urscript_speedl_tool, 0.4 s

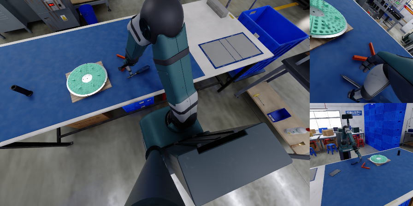R -193 645 504, -2 99 -15, -48 12 87, 63, tips 16 8 124, 21 86 126, 4 86 125. Base. Camera 710, 0 93 36, 100 0 0

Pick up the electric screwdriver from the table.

speedl(in_tool([-0.153, -0.002, -0.017, -0.22, -0.16, 0.02]), a=5)
rq_move(191)
set_thumb([0.001, 0.043, -0.006])
set_index([0.000, -0.030, -0.004])
set_middle([0.000, -0.016, -0.003])
set_base([0.000, 0.000, 0.000])
